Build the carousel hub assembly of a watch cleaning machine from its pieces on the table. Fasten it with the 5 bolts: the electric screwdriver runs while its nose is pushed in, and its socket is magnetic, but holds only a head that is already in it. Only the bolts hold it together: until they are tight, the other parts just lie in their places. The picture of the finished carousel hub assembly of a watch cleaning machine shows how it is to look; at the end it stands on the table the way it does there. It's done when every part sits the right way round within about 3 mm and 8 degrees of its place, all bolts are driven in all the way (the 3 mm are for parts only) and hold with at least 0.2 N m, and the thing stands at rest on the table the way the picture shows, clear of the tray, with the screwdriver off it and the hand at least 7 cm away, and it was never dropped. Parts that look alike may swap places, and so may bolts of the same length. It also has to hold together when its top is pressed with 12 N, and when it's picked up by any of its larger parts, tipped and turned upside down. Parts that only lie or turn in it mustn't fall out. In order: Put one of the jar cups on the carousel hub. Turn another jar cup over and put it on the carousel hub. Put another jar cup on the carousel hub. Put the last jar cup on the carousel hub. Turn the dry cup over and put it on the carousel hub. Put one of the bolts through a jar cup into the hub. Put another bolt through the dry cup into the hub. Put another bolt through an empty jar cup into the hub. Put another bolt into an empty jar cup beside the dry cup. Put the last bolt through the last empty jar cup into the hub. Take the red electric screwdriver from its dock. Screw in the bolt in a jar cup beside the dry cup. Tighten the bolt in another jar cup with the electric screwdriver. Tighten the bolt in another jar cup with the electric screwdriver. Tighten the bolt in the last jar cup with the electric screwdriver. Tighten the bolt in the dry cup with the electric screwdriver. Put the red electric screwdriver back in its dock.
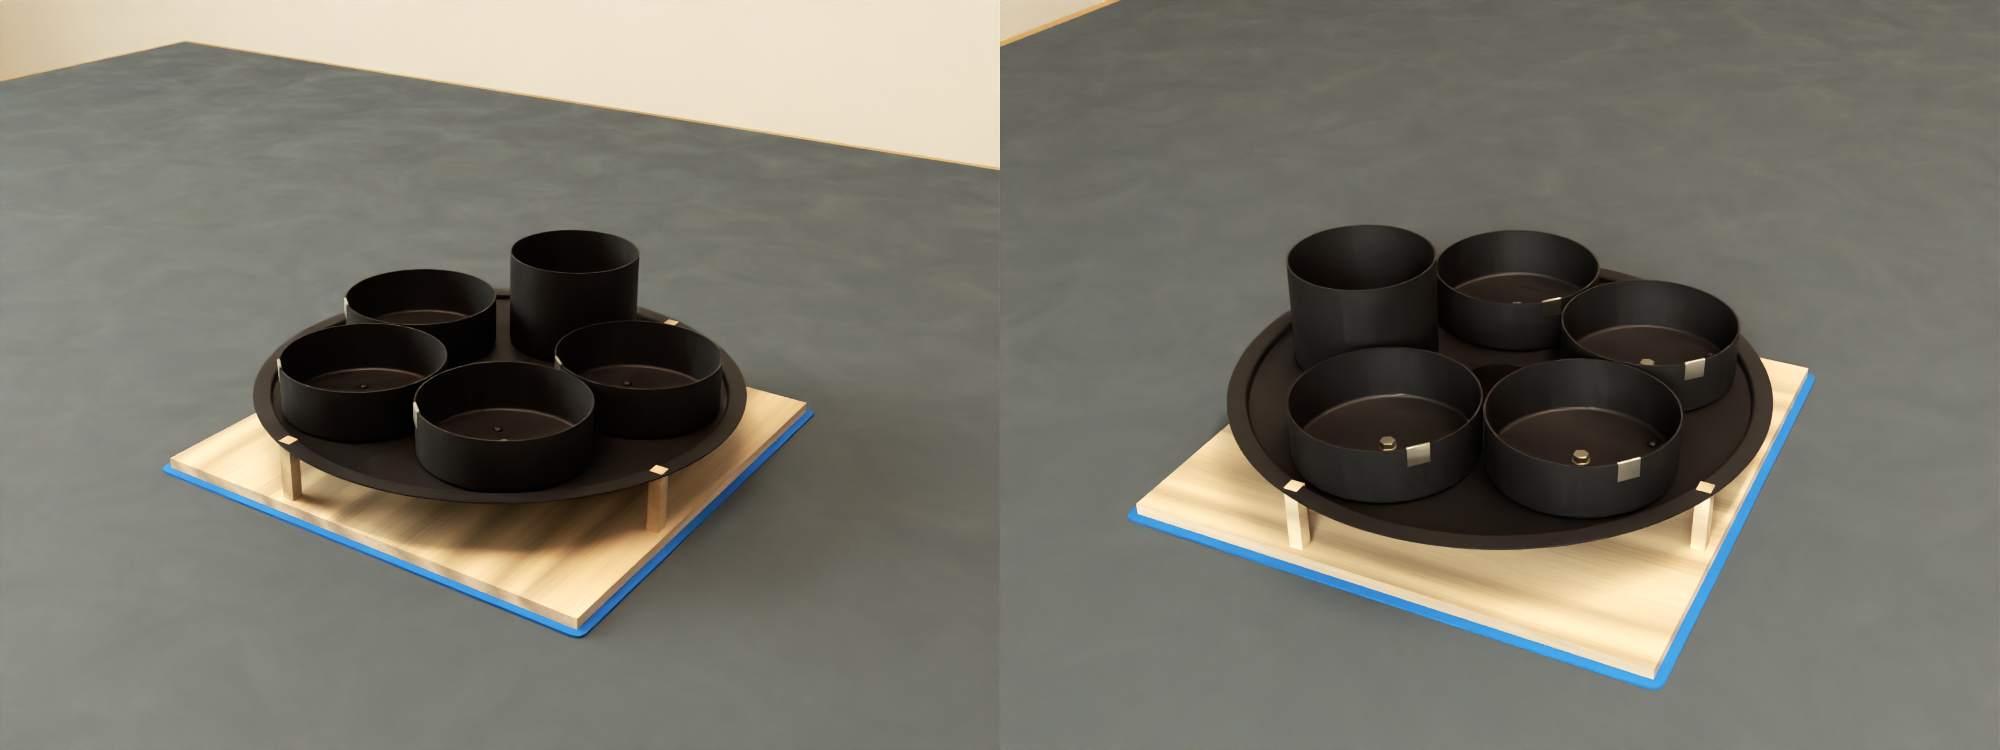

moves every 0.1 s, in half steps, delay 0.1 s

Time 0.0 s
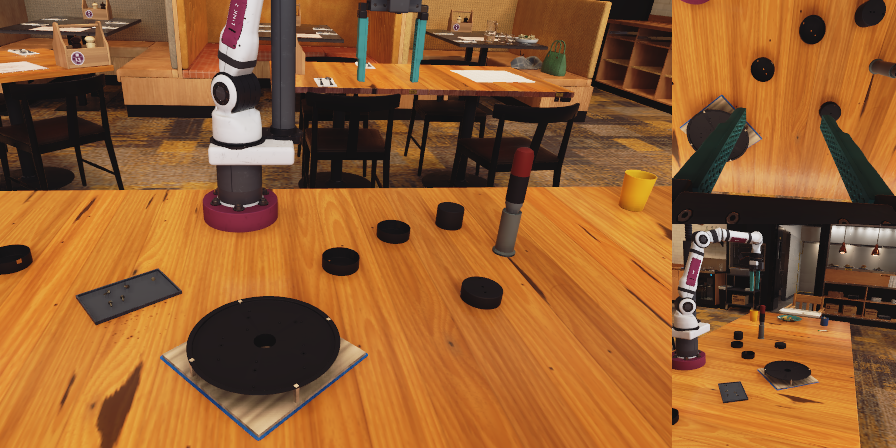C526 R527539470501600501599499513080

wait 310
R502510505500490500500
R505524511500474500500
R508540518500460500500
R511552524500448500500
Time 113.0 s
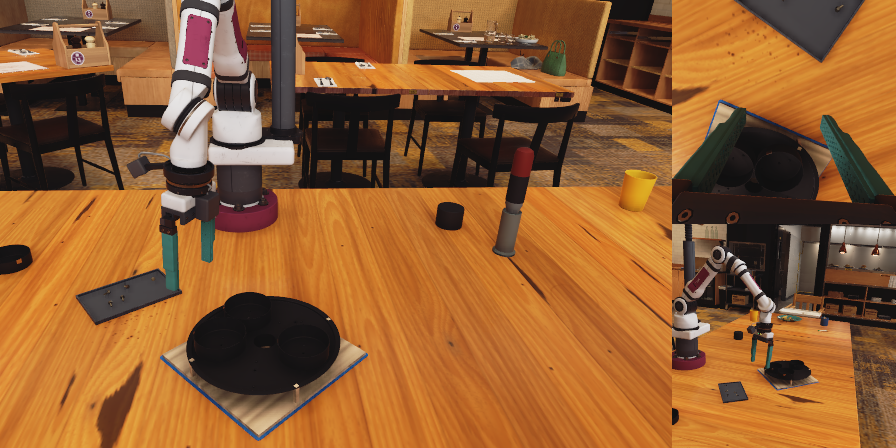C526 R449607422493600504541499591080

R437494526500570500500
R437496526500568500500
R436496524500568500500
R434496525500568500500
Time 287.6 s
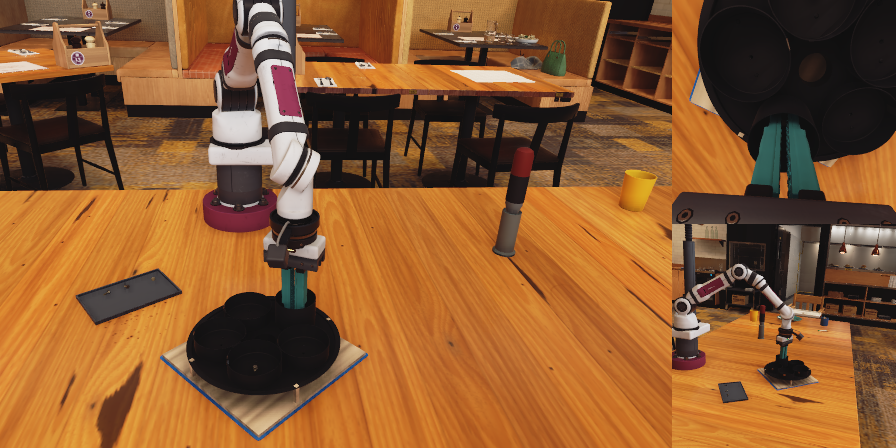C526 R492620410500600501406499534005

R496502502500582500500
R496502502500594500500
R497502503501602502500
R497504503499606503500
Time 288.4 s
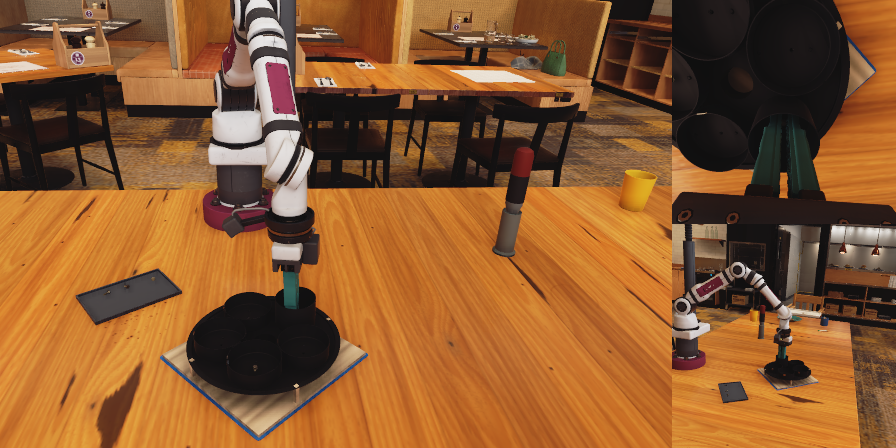C526 R492620412502600500518499598005

R503502503501608502500
R503502503500608500500
R503502503499608498500
R505502502500608500500
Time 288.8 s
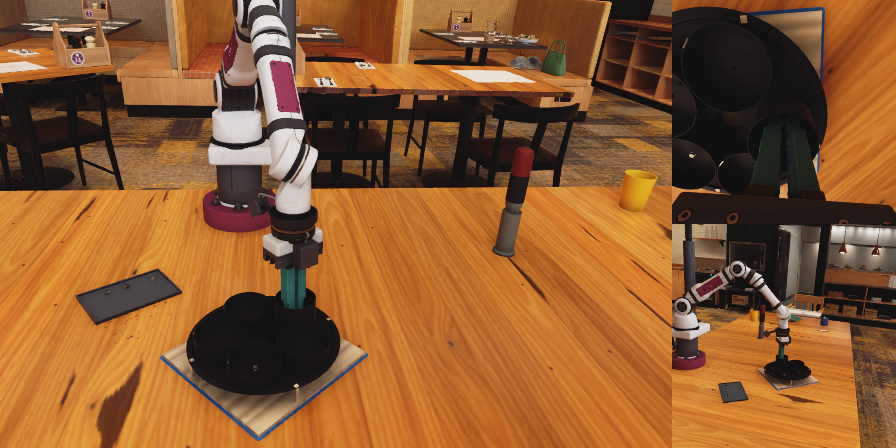C526 R492620413501600499583500556005

R504502500500608500500
R504502500500608500500
R504502500499608498500
R504502498500608500500
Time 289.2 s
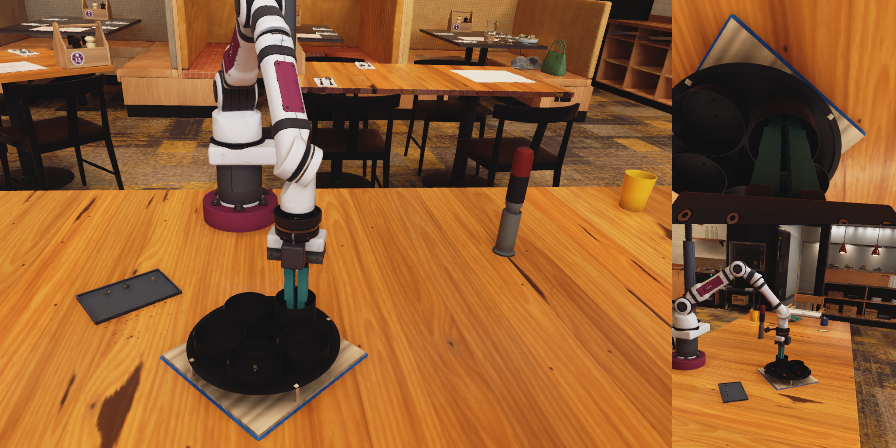C526 R493620413500600499598499480005

R504502498500608500500
R503502497500608500500
R503502497498608501500
R502502495498606501500
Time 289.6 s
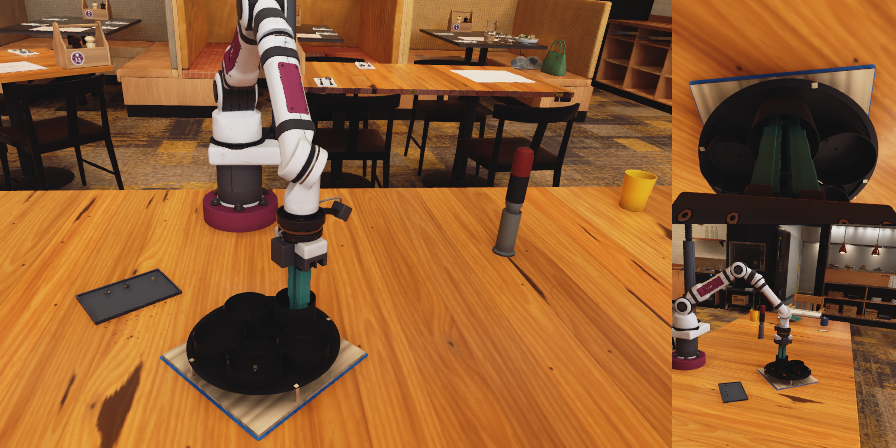C526 R494620412500600499554499416005

R500502496500606500500
R500502496500608500500
R498502496498608501500
R498502496498606501500
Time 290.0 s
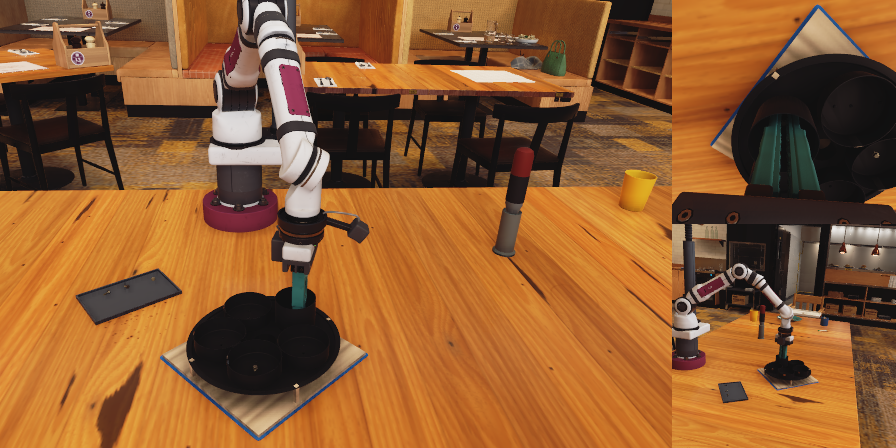C526 R494620411499600500478500402005

R497502497500602500500
R497502497500596500500
R497502499501582502500
R497502499501568502500
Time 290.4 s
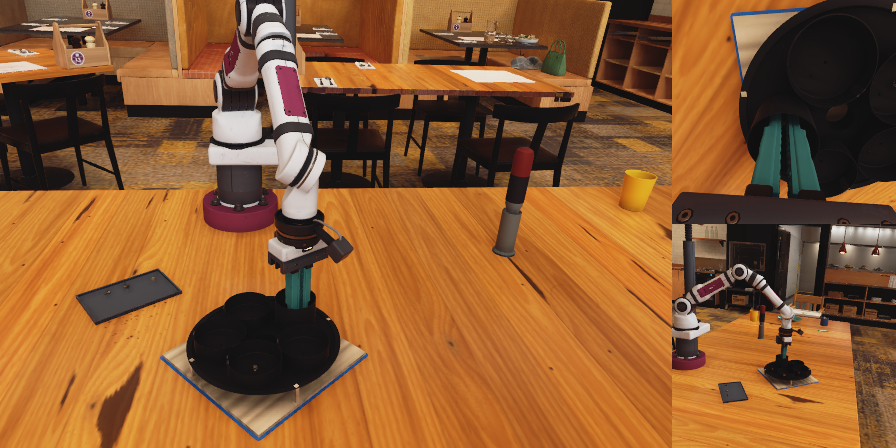C526 R494620411500600501419500442005

R497502499500552500500
R500502500498536501500
R500502500
R500502500500504500500
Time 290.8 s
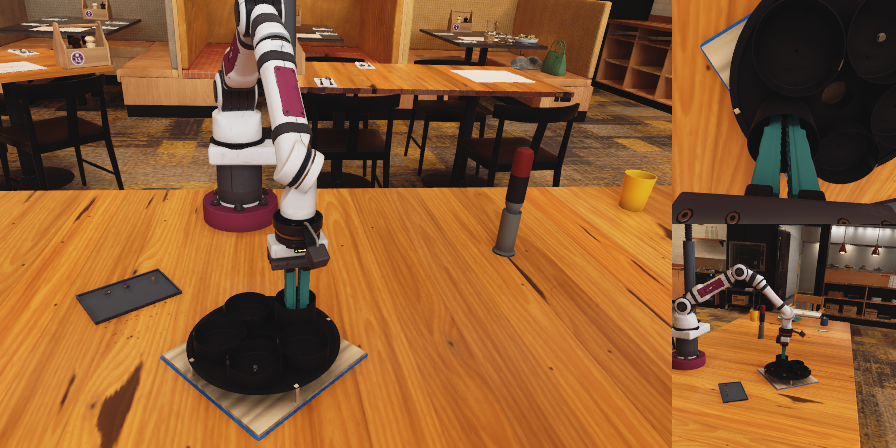C526 R493620410499600501404499473005

hold
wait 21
R500502500500498500515
R500502500500498500508
hold
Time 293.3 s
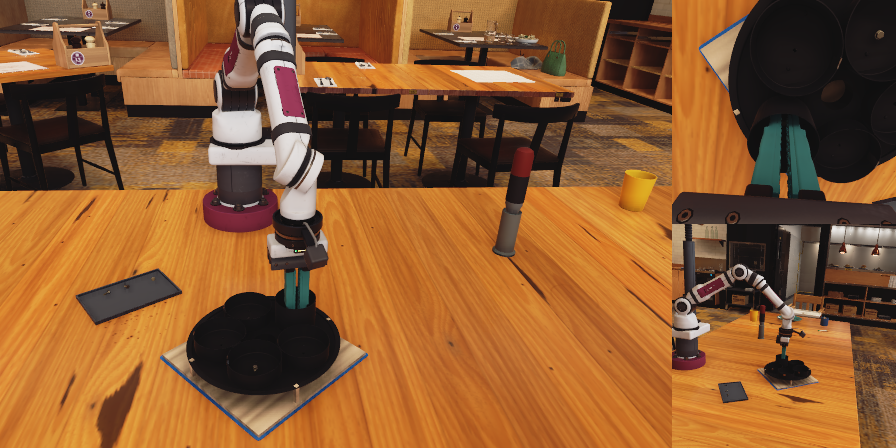C526 R493620410499600501404500473005

hold
hold
hold
hold
